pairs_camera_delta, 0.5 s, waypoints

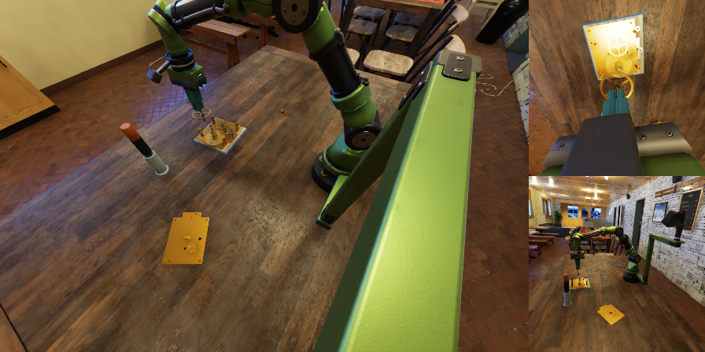R -221 -235 586, 1 55 83, 91 35 -24, 3. Camera 534, 0 -55 -83

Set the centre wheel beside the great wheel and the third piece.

position x=+7 y=-19 z=+55 rotation rx=+0.0 ry=+13.2 rz=+20.7 grip=-3
